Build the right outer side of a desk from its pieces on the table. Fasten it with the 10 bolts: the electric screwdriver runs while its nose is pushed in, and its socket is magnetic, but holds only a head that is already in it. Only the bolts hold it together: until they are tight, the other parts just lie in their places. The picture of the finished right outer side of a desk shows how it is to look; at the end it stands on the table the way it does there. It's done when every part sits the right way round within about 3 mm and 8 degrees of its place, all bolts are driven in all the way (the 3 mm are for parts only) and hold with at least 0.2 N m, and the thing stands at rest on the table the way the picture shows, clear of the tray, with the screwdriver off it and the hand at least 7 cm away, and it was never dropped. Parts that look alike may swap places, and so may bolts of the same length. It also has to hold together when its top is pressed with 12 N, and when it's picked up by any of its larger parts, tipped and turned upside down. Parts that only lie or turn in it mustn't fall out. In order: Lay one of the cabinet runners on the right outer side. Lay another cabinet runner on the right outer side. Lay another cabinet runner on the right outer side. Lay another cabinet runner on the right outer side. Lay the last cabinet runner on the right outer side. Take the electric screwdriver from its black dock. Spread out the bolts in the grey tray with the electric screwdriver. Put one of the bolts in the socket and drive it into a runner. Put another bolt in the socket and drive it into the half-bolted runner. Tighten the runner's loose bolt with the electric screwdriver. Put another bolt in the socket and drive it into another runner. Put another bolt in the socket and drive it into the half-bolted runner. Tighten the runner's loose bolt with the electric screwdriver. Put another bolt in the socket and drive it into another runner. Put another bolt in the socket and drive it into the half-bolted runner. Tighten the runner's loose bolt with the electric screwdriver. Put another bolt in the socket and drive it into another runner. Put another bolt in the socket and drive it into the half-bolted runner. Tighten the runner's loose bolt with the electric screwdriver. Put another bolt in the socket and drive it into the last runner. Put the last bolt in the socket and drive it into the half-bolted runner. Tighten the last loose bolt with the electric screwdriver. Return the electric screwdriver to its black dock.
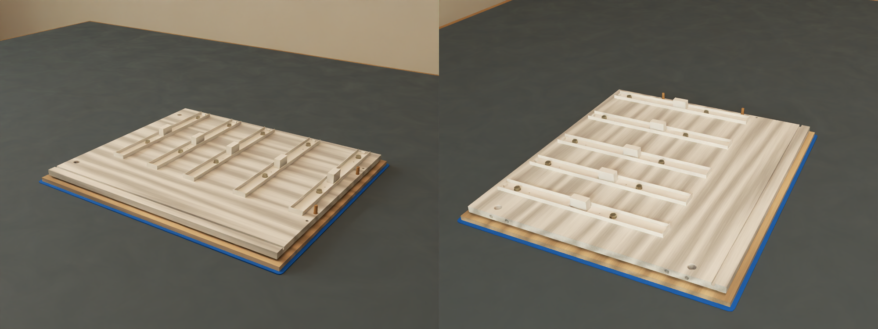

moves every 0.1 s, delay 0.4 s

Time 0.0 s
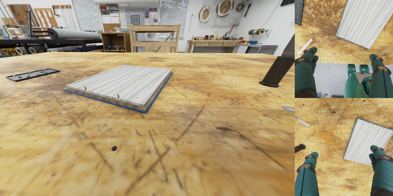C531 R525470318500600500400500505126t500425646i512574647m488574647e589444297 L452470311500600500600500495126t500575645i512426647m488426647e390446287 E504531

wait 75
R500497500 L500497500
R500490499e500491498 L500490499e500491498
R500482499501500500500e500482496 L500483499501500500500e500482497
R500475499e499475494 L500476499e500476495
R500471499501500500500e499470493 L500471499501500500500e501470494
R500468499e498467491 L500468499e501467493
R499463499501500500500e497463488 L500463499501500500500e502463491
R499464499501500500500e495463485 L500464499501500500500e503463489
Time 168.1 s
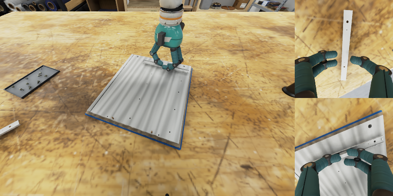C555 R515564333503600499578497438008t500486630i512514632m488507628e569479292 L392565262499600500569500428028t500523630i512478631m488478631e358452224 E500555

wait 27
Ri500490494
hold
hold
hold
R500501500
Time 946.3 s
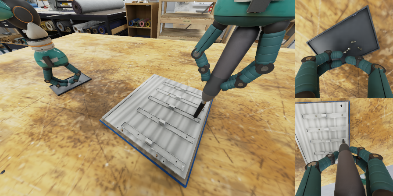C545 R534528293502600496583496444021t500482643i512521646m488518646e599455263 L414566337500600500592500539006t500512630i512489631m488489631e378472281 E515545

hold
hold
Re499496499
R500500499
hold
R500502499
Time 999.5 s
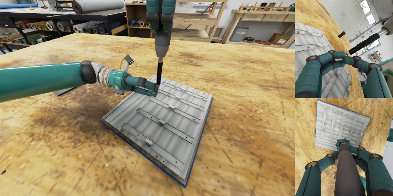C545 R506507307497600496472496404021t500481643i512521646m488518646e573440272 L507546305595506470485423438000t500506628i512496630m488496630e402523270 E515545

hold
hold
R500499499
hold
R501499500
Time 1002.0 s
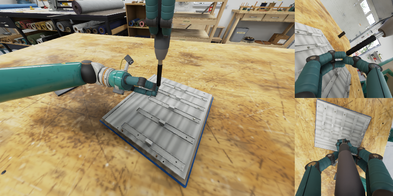C545 R506508307497600496472496404021t500481643i512521646m488518646e572441272 L507546304595506470485423438000t500506628i512496630m488496630e402523270 E515545

hold
hold
hold
hold
hold
hold
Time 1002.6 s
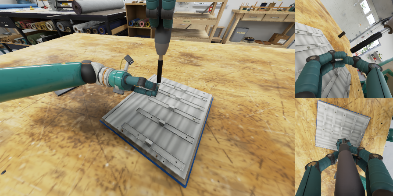C545 R506506307497600497472496404021t500481643i512521646m488518646e573439272 L507546305595506470485423438000t500506628i512496630m488496630e402523270 E515545

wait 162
R500496499 L500500500500500499500
R500494499 L501500500501500497500
R500496500500503500500 L501500500503500494500
R500501501500506500500 L501500501504500492500
R501504501500506501500 L500501501503500493500
R501504500500505501500 L500500500502500495500
R501502500
R500500500500501500500
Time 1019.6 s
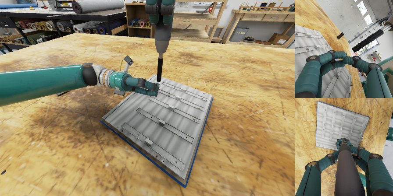C545 R506505306497600497469496405021t500481643i512521646m488518646e573439272 L508546305595501470481426436000t500506628i512496630m488496630e403524269 E515545

hold
hold
hold
hold
hold
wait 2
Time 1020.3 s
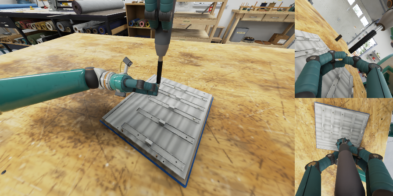C545 R506507307496600497463496407021t500481643i512521646m488518646e573439272 L508546305595496470476429434000t500506628i512496630m488496630e405527268 E515545

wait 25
Ri500478491
hold
hold
hold
hold
hold
hold
hold
hold
hold
hold
hold
hold
hold
hold
hold
hold
hold
Rm500485495
hold
hold
hold
Rm500485494
hold
hold
hold
hold
hold
hold
hold
hold
hold
R500500500
R500501500
R500502500
R500501500
R500501500
R500501500
R500501500500497500500
R499500500500490500500
R499500500500486500500
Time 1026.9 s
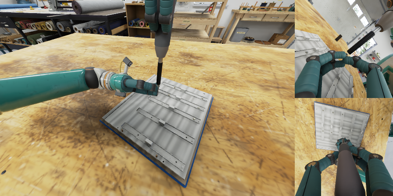C545 R506508307496600497463496407021t500481643i512521646m488518646e573440272 L508546305595496470476429434000t500506628i512496630m488496630e405527268 E515545

R499499499500487500500
R500499499500491500500
R501499499500497500500
R501500500500504500500
R501499501500510500500
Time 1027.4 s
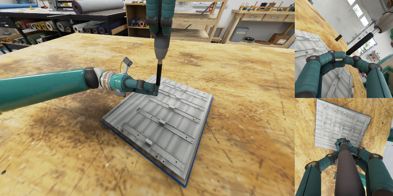C545 R506508307496600496475495403021t500481643i512521646m488518646e573441272 L508546305595496470476429434000t500506628i512496630m488496630e405527268 E515545

R501499501500514500500
R500499501500517500500
R500500500500518500500
R500499499500517500500
R500499499500513500500
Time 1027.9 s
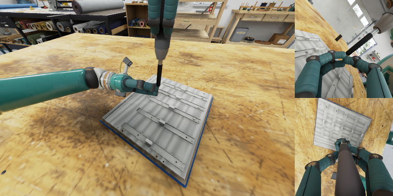C545 R506509307496600496476495403021t500481643i512521646m488518646e573441272 L508546305595496470476429434000t500506628i512496630m488496630e405527268 E515545

R500499499500508500500
hold
R501500499500497500500
R500500500500491500500
R500500500500486500500
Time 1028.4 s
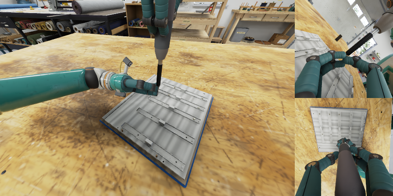C545 R507509307495600497449495414021t500481643i512521646m488518646e574440272 L508546305595496470476429434000t500506628i512496630m488496630e405527268 E515545

R500500501500485500500
R500500501500491500500
R500499500
R500497499
R500495499
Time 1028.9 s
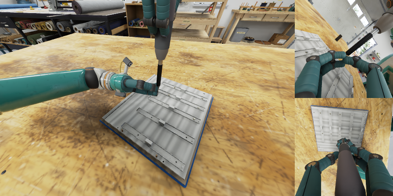C545 R507509307496600497456496410021t500481643i512521646m488518646e574440272 L508546305595496470476429434000t500506628i512496630m488496630e405527268 E515545

R500492500
R500492500
R500494500
hold
hold
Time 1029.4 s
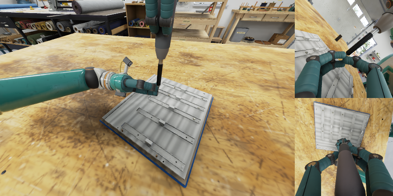C545 R507508307496600497463496407021t500481643i512521646m488518646e574440272 L508546305595496470476429434000t500506628i512496630m488496630e405527268 E515545

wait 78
R500497500
R500493500500499500500
R499488500500496500500
R498486499500490500500
R497487499500481500500
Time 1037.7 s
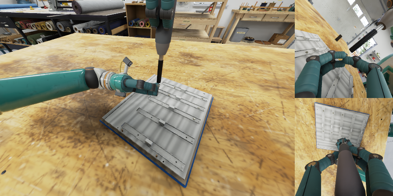C545 R507506307496600497463496407021t500481643i512521646m488518646e574439272 L508546305595496470476429434000t500506628i512496630m488496630e405527268 E515545

R497489500500475500500m500484494e495495500
R496490500500472500500
R496491499500475500500 L500500500
R498493500500484500500
R500496500500492500500
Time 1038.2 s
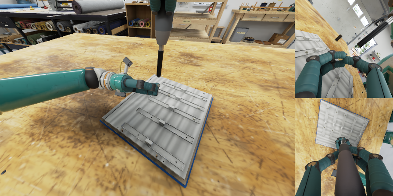C545 R506500306496600496483496402021t500481643i512521646m488518646e573438271 L508546305595496470476429434000t500506628i512496630m488496630e405527268 E515545

hold
hold
hold
hold
hold
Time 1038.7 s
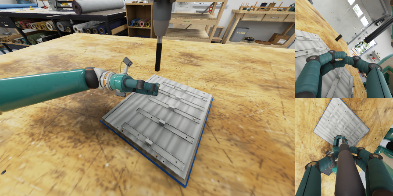C545 R505497306498600495515496401021t500481643i512521646m488518646e571437272 L508546305595496470476429434000t500506628i512496630m488496630e405527268 E515545

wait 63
Rm500484493
hold
hold
hold
hold
hold
hold
hold
hold
hold
hold
hold
hold
hold
hold
hold
hold
hold
hold
hold
hold
hold
hold
hold
hold
hold
hold
hold
hold
hold
hold
hold
hold
hold
hold
hold
hold
hold
hold
hold
hold
hold
hold
hold
hold
hold
hold
hold
hold
hold
R500500500500503500500
R501503500500508500500
R503507500501516499500
R504510500501523499500
R504511500501525500500
R503512500500522500500
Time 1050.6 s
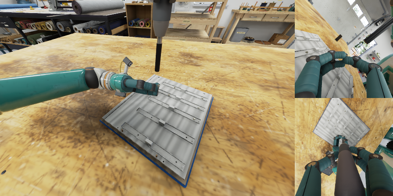C545 R505498306497600495511496401021t500481643i512521646m488518646e571437272 L508546305595496470476429434000t500506628i512496630m488496630e405527268 E515545

R501510500500514500500
R500507499500506500500
R499506499 L500500500
R500505500
R500503500500500500500
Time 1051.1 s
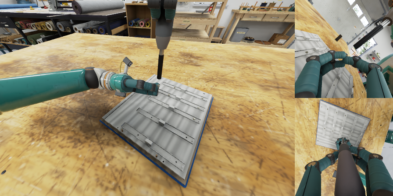C545 R507504306497600497473496404021t500481643i512521646m488518646e573438271 L508546305595496470476429434000t500506628i512496630m488496630e405527268 E515545

R501501500
hold
hold
hold
hold
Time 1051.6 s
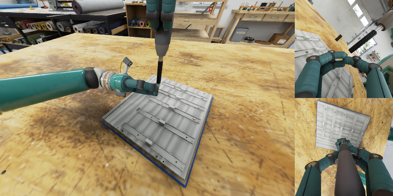C545 R506507306497600498470497405021t500481643i512521646m488518646e573439272 L508546305595496470476429434000t500506628i512496630m488496630e405527268 E515545

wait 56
R500500500
R500502499
R500503499
R500502500
R500501501
hold
R499500501500494500500m500485494
R499499500500487500500
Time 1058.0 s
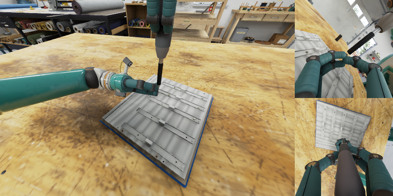C545 R507508306497600497470497405021t500481643i512521646m488518646e573440272 L508546305595496470476429434000t500506628i512496630m488496630e405527268 E515545

R499499500500486500500
R499498499500488500500
hold
R500499499500500500500
R501499500500507500500
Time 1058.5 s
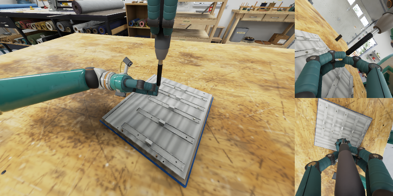C545 R506509306497600497479497402021t500481643i512521646m488518646e573441272 L508546305595496470476429434000t500506628i512496630m488496630e405527268 E515545

R501500501500512500500
R501500501500516500500
R500499500500518500500
R500499500500517500500
R500500499500516500500
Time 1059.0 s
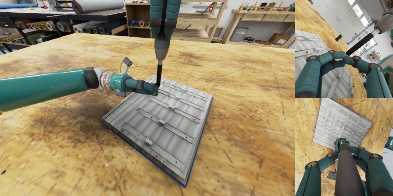C545 R506508306497600497485497401021t500481643i512521646m488518646e573441272 L508546305595496470476429434000t500506628i512496630m488496630e405527268 E515545

R501500499500511500500
R501500499500506500500 L500499500
R501500500500499500500
R500500500500494500500
R499501501500488500500
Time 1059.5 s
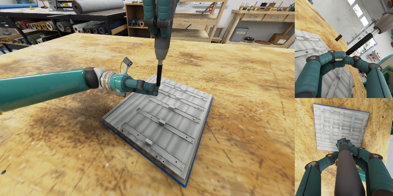C545 R506509306496600498456497410021t500481643i512521646m488518646e573440272 L508546305595496470476429434000t500506628i512496630m488496630e405527268 E515545

R498501501500485500500
R499500500500488500500 Li500502499
Lt500498499
R501498499
R501496499
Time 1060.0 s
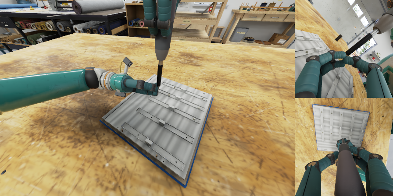C545 R507509306496600498460497408021t500481643i512521646m488518646e574440272 L508546305595496470476429434000t500506628i512496630m488496630e405527268 E515545

R500493500
R499492500
R499493500
hold
hold
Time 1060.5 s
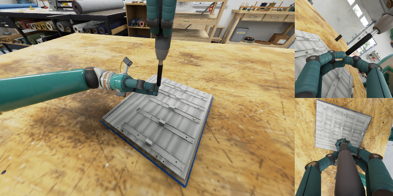C545 R507509306497600498470497405021t500481643i512521646m488518646e574440272 L508546305595496470476429434000t500506628i512496630m488496630e405527268 E515545

hold
hold
hold
hold
hold
hold
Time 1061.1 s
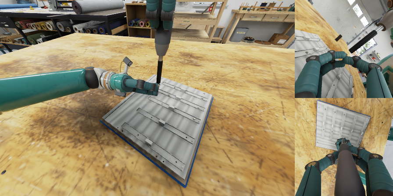C545 R506506306497600498470497405021t500481643i512521646m488518646e573439272 L508546305595496470476429434000t500506628i512496630m488496630e405527268 E515545

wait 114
Lt500499500
hold
hold
Lt500498499
hold
hold
hold
hold
hold
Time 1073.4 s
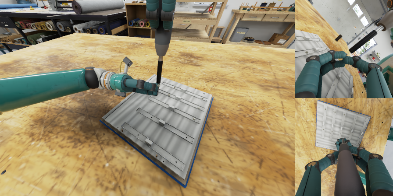C545 R506506306497600498470497405021t500481643i512521646m488518646e573439272 L508546305595496470476429434000t500506629i512496630m488496630e405527268 E515545

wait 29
R500497500 L498500500499500501500
R500495500 L495501501499500503500
R500490501 L487502504497500508500
R499485501 L478503508494500512500
R497482501499500500500 L473503509493499515500
R496483502 L471505509492498518500
R496487502 L471504510492498518500
R497491502 L470502511492498518500
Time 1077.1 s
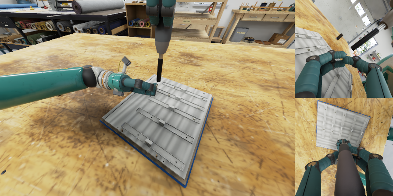C545 R506505306497600498470497405021t500481643i512521646m488518646e573438272 L505547305595501470481426436000t500506629i512496630m488496630e402525268 E515545

R499495501 L471502511492497518500
L471502511492496518500
L471503511493495518500e483469509
L471502511493494518500
L470503511493494518500
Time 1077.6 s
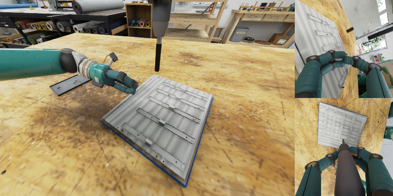C545 R505497307497600497470496405021t500481643i512521646m488518646e571435271 L490549311592526471507415447000t500506629i512496630m488496630e390512273 E515545

L471503511494493518500
L471504510494493518500
L471504510495492517500
L471503510495491517500
L470503509495491517500
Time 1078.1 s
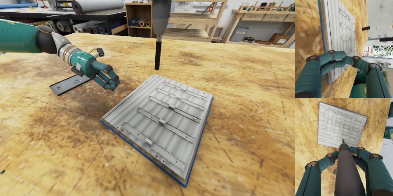C545 R505497307497600497470496405021t500481643i512521646m488518646e571435271 L474551317582551474540417462000t500506629i512496630m488496630e382496277 E515545

L471503509496491517500
L471503509497490517500
L472503508497489517500
L471503508497489516500
L471504509498489516500
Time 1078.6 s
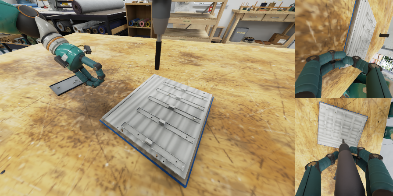C545 R505497307497600497470496405021t500481643i512521646m488518646e571435271 L457553322565573480569431478000t500506629i512496630m488496630e377483278 E515545

R500499501 L470505510499488516500
L471505511500488516500
R500499500 L472504512500487516500
L473504512501487516500
L473504510501487515500
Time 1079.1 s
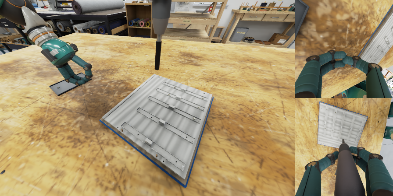C545 R505497307497600497470496405021t500481643i512521646m488518646e571435271 L441556327544589486589455498000t500505629i512496630m488496630e376475278 E515545

L471505510502487515500e502492503
L470506510503487514500
L475506509503489512500
L483508506502492510500
L491510504502495506500
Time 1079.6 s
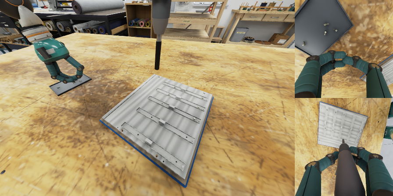C545 R505497307497600497470496405021t500481643i512521646m488518646e571435271 L425558333519598494596482520000t500505628i512496630m488496630e376471279 E515545

L496512501
L498511500
L499508500500500501500
L500505500
L501502500500500500500
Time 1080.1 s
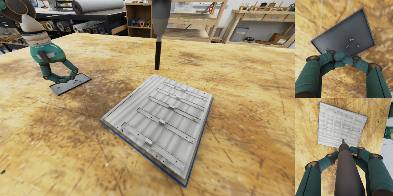C545 R505497308497600497470496405021t500481643i512521646m488518646e571435271 L414562337501600500593499537000t500505628i512496630m488496630e377470281 E515545

L501501500
R500499499 L501500500
hold
hold
hold
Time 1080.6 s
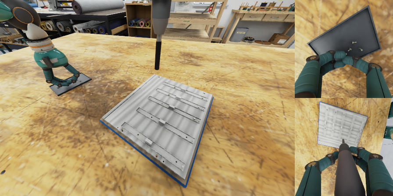C545 R505497308497600497470496405021t500481643i512521646m488518646e571435271 L413566337500600500593500537000t500505628i512496630m488496630e378472281 E515545

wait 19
L500501500
L501502500
L501503500
L500504501
L500504501
L500503500
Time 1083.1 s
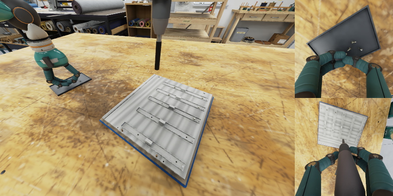C545 R505497307497600497470496405021t500481643i512521646m488518646e571435271 L413566337500600500593500537000t500505628i512496630m488496630e378473281 E515545

Lt500500499i500500499m500500499
Lt500503500i500497500m500497500
Lt500506501i500494501m500494501
Li500494501m500494501
hold
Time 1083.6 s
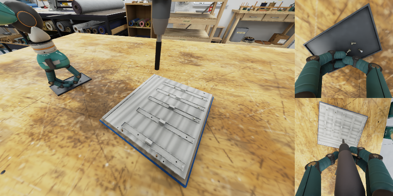C545 R505497307497600497470496405021t500481643i512521646m488518646e571435271 L414568337500600500593500537000t500505628i512496630m488496630e379474282 E515545

Lt500502500i500497500m500497500
Lt500503500i500497500m500497500
Lt500502500
hold
hold
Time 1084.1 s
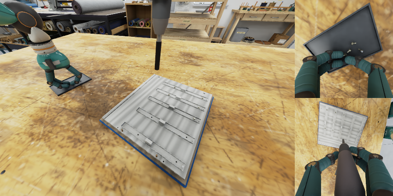C545 R505497307497600497470496405021t500481643i512521646m488518646e571435271 L414568337500600500593500537004t500511629i512490631m488490630e379474282 E515545

L500498500
L500496500
L500493500
L500491500
L500490500
L500490500
L500493500
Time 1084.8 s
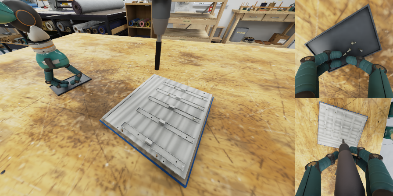C545 R505497307497600497470496405021t500481643i512521646m488518646e571435271 L413567337500600500593500537009t500513629i512487631m488487630e378473282 E515545

hold
hold
hold
hold
hold
